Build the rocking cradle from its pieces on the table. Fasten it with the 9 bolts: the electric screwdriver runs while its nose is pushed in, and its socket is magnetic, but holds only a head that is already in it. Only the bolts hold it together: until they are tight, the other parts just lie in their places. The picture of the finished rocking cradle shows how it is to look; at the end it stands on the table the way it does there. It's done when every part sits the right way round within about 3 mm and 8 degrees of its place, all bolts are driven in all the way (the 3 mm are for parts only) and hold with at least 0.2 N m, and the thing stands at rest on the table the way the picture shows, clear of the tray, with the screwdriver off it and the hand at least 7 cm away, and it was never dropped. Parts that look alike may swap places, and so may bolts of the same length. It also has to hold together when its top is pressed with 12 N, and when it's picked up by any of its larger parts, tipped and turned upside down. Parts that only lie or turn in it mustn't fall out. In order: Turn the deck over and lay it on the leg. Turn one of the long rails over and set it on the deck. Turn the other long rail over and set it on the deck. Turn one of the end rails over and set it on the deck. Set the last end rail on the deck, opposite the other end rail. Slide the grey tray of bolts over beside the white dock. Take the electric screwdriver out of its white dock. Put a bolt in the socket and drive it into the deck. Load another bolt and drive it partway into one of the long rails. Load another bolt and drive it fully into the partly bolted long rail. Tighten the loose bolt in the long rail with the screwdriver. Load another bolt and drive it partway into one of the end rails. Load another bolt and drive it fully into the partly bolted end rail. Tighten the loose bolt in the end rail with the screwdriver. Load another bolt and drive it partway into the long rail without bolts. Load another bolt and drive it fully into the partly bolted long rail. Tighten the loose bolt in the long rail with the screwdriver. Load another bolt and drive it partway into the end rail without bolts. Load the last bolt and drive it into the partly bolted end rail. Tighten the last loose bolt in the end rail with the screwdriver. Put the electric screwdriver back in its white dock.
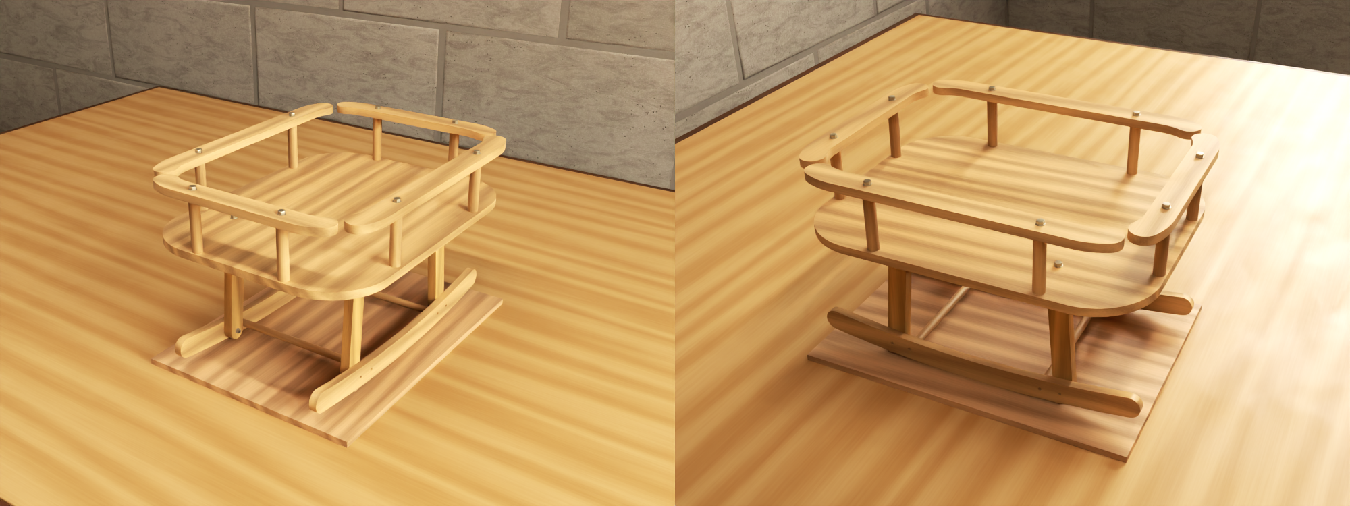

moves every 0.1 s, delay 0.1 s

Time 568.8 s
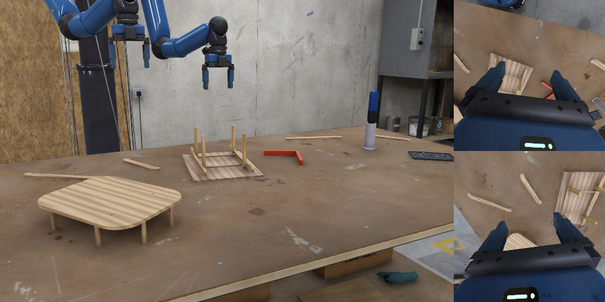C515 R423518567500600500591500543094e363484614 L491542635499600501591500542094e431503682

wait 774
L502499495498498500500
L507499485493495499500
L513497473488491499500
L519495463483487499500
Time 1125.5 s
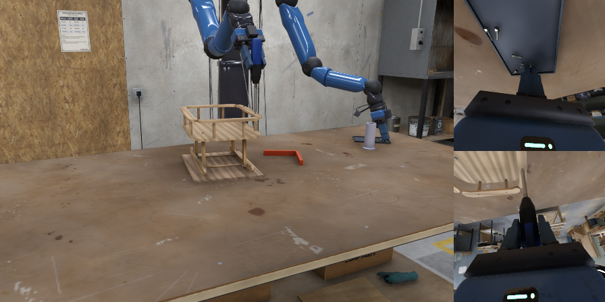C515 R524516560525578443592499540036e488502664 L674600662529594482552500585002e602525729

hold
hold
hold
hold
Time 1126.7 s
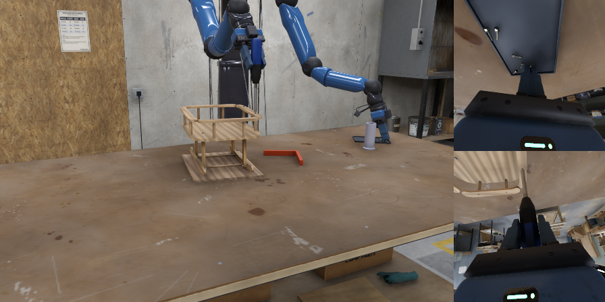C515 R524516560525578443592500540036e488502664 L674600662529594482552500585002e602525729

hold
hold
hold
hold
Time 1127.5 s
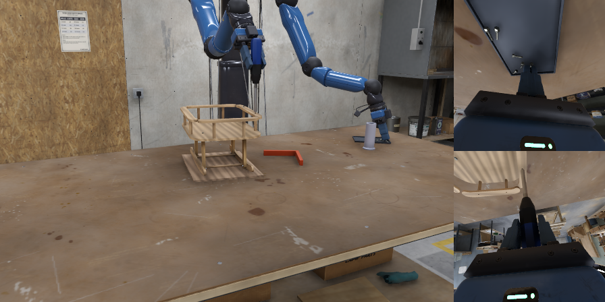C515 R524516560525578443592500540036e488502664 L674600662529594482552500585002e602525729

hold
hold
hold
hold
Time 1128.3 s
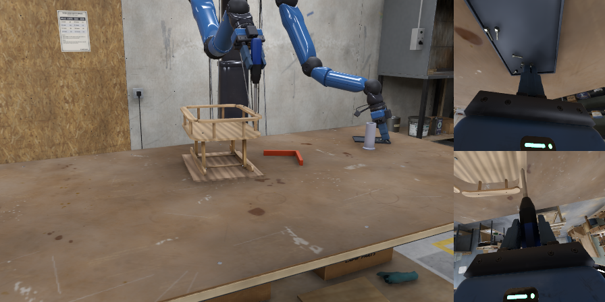C515 R524516560525578443592500540036e488502664 L674600662529594482552500585002e602525729

hold
hold
hold
R500499500
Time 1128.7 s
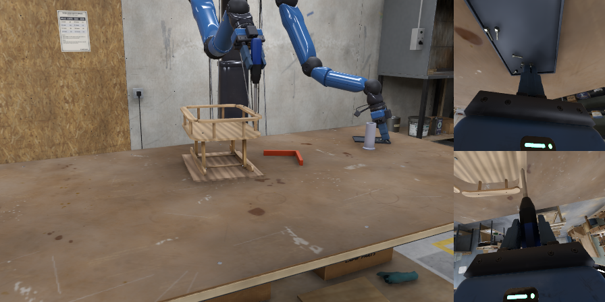C515 R524516560525578443592500540036e488502664 L674600662529594482552500585002e602525729

R500498500
R501498500
hold
hold
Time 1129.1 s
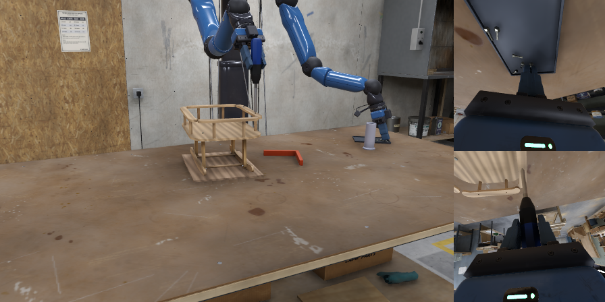C515 R524516560525579443592499540036e489502664 L674600662529594482552500585002e602525729

R501499501
hold
hold
R500500500
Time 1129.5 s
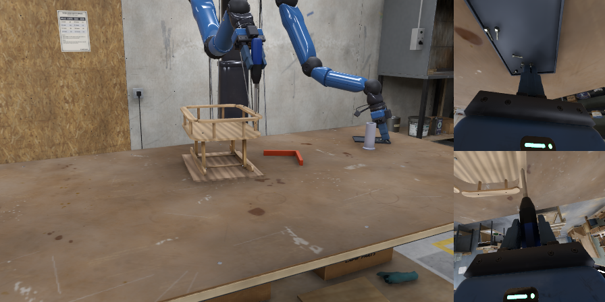C515 R524516560525578443592500540036e489502664 L674600662529594482552500585002e602525729

R500500501
R500501501
hold
hold
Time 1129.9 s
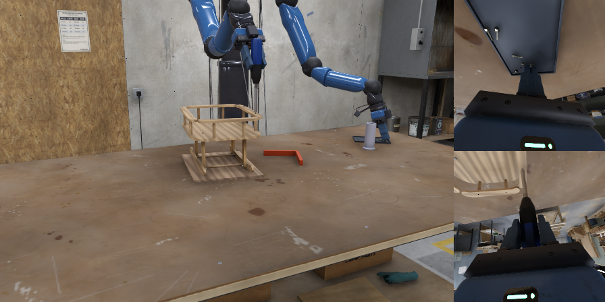C515 R524516561525578443592500540036e489502664 L674600662529594482552500585002e602525729

hold
hold
hold
hold
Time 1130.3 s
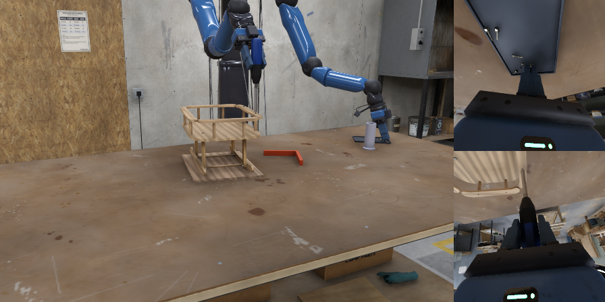C515 R524516561525578443592500540036e489502664 L674600662529594482552500585002e602525729

hold
hold
R500500500
hold
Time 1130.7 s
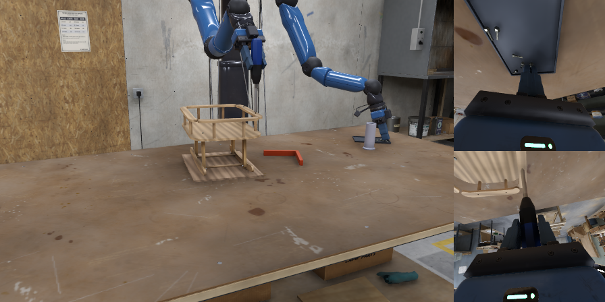C515 R524517561525578443592500540036e489502664 L674600662529594482552500585002e602525729

hold
hold
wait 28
L500499501
R500501500 L499491501
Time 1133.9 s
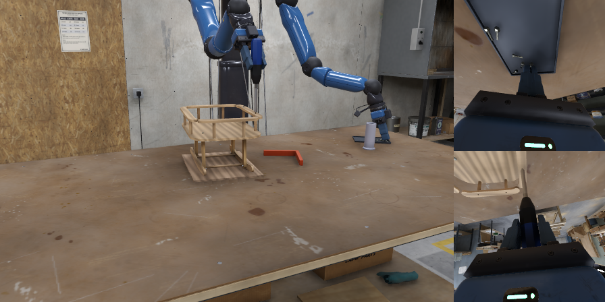C515 R524517560525578443592499540036e489502664 L673600663529594482552500585002e602525729

R500503501 L498480499
L494471496499499502500
R499503500 L488466492497498504500
R499504500 L475467485494496507500
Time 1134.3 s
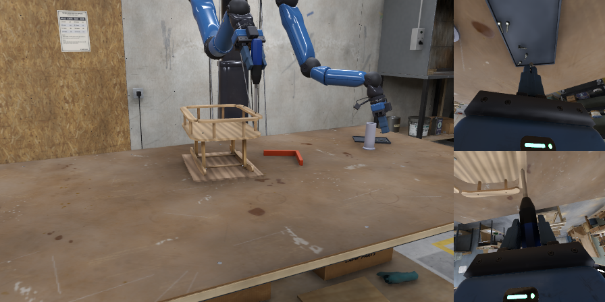C515 R524517561525578443592500540036e489503665 L672590661527594481551503586002e601526730

R500504500 L463471480492494510500
R500504500 L456476479491494512500
R500504499 L452481480491494514500
L451485482492494515500
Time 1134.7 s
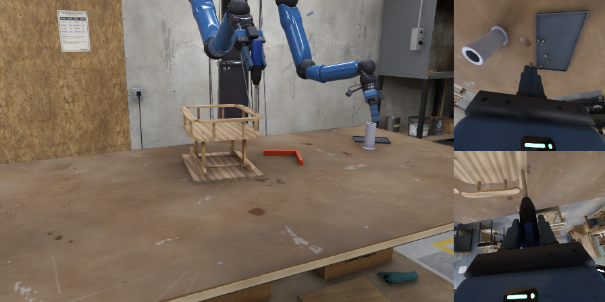C515 R524517560525578443592500540036e488502664 L652577652513594470540523589002e594529732

R500504500 L450487483493494516500
L447490483493495516500
L447492483494496517500
R500504500 L448494481495496518500
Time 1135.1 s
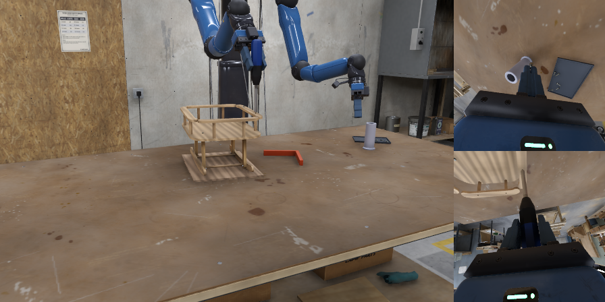C515 R524517560525578443592500540036e488502665 L633572646497592461527538588002e590530734

L449494478497496518500
L449495476498497518500
R500505500 L449495475499497519500
L450495475500497519500
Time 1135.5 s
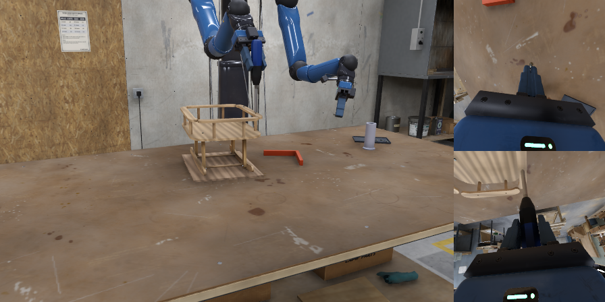C515 R524518560525578443592500540036e488503665 L607569634473586456508548588002e587530731

R500505500 L452496475501497519500
L453496475502497519500
L453495475503497519500
L451494475504497519500
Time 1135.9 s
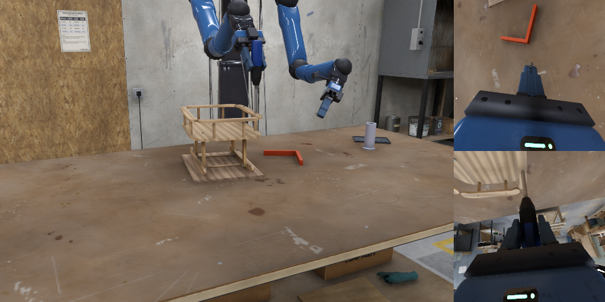C515 R524518561525578443592500540036e488503665 L586567623452576457491545589002e586527724

L450494475505496519500
L450492476507496519500
R500505500 L450492478508496518500
L451492478509495518500
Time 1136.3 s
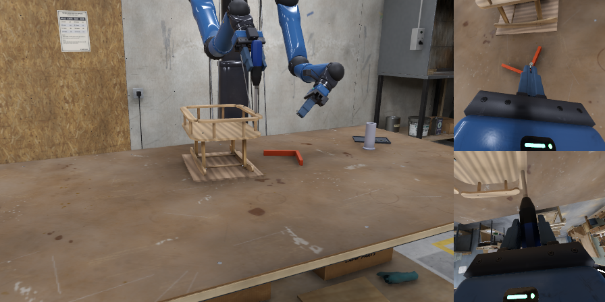C515 R524518560525578443592500540036e488503665 L564564613434564460475531592002e584523714

L452493478510495518500
L454494480511495517500
L459494483511495515500
L467495488509496511500
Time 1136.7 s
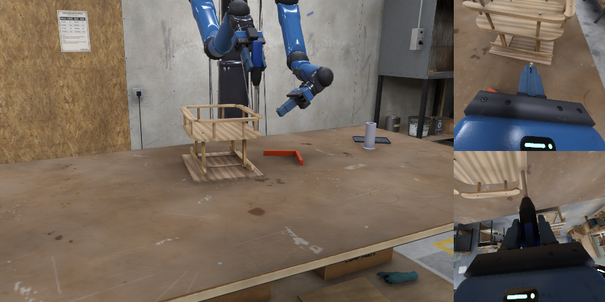C515 R524518560525578443592500540036e488503665 L544561604422552464463508592002e580517704

L477496493506497507500
L489498496503498504500
hold
hold
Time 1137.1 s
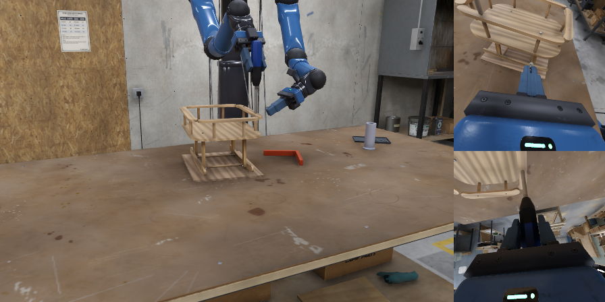C515 R524518561525578443592500540036e488503665 L538560602420548465460500592002e578515701

R500504501
hold
R500505500
hold
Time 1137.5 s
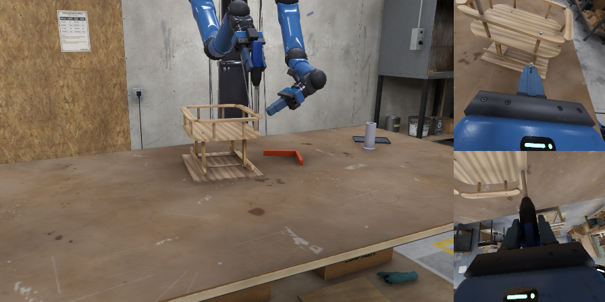C515 R524518561525578443592500540036e488503665 L538560602420548465460500591002e578515701

hold
hold
R500505500
hold
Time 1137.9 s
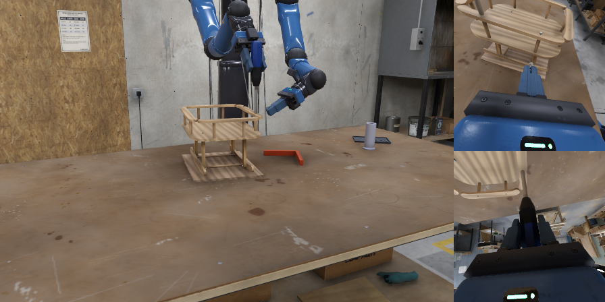C515 R524518561525578443592500540036e488503665 L538560602420548465460500592002e578515701

hold
hold
hold
hold
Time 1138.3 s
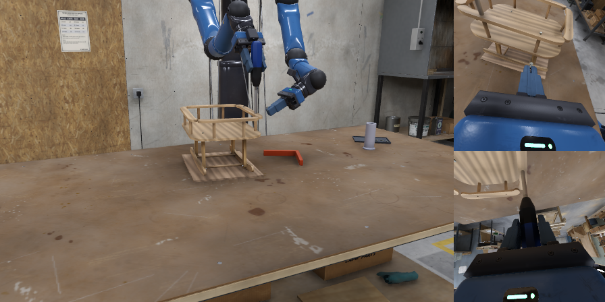C515 R524519561525578443592500540036e488503665 L538560602420548465460500592002e578515701

hold
hold
hold
hold
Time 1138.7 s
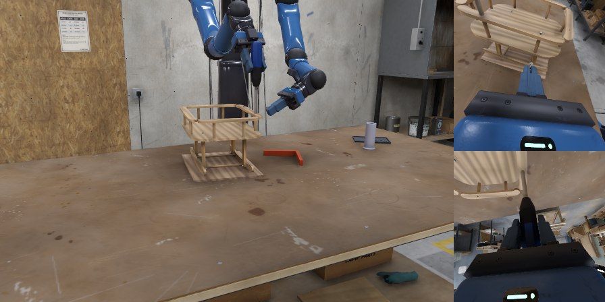C515 R524519561525578443592500540036e488503665 L538560602420548465460500592002e578515701

hold
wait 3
R500503500
R500501500501497501500
R501498501501494501500
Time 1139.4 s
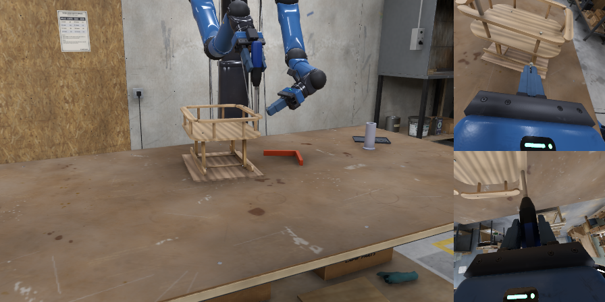C515 R524518561526578443591500541036e488503665 L538560602420548465460500592002e578515701

R500497501501496500500
R500497502
R500495502
R500493502
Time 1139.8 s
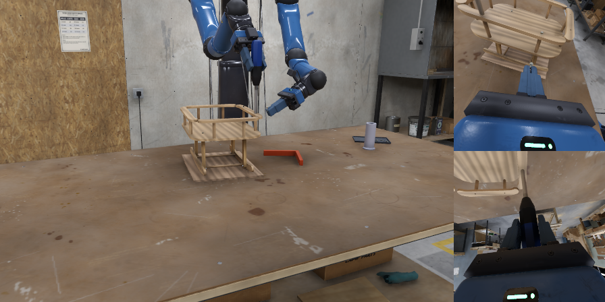C515 R524518560528578445589500545036e488503664 L538560602420549465460500592002e578515701

R500492502
R500491501
hold
hold
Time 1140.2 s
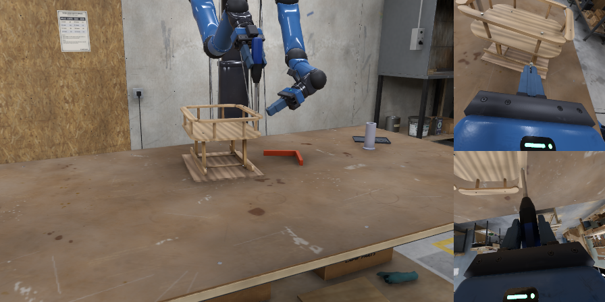C515 R525516561528579445589500545036e488501664 L538560602420548465460500592002e578515701

hold
hold
hold
hold
hold
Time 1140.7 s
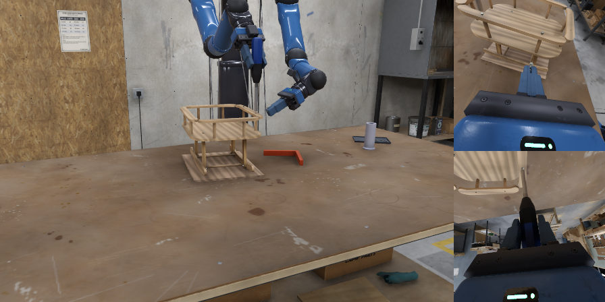C515 R525516561528579445589500545036e488502664 L538560602420548465460500592002e578515701

hold
hold
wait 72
R499497502
R498490508
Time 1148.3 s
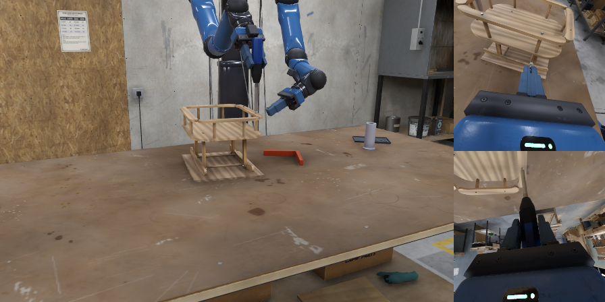C515 R525516561528579445589500545036e488502664 L538560602420548465460500592002e578515701

R496484516
R494484531500501500500
R492489545
R490492551500501500500
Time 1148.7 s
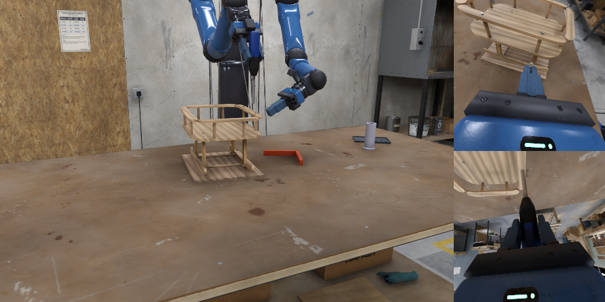C515 R522510573527579445590500544036e487509670 L538560602420548465460500592002e578515701

R488495550500502500500
R488502545500502500500
R490509537
R493514523500501500500
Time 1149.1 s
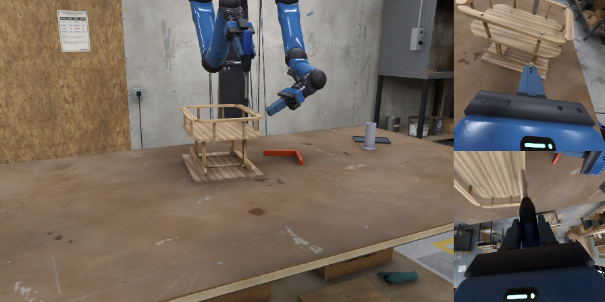C515 R517511593526578444591500542036e484519682 L538560602420548465460500592002e578515701

R497515510
R500509504
hold
R500499501
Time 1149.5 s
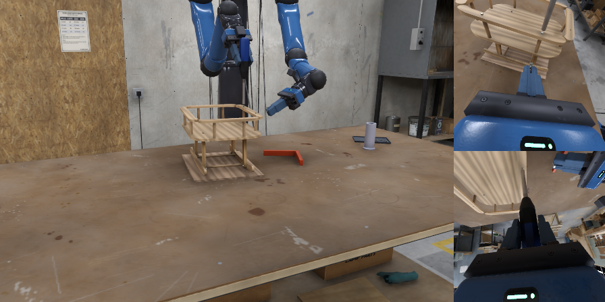C515 R516515595526578443591500541036e483522686 L538560602420548465460500592002e578515701

R500499501500500500500
hold
hold
hold
R500498501
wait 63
R500500501
R500501500
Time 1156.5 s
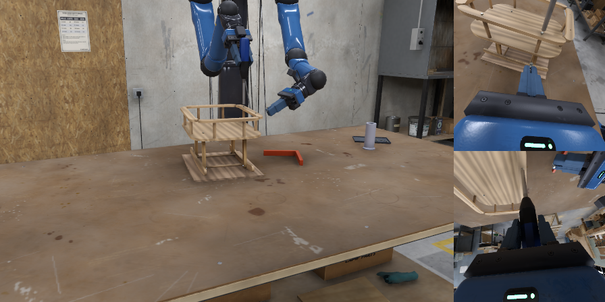C515 R516515595526578444591500541036e483522686 L538560602420548465460500592002e578515701

R500501500
R500501501
R500501501
R500501501
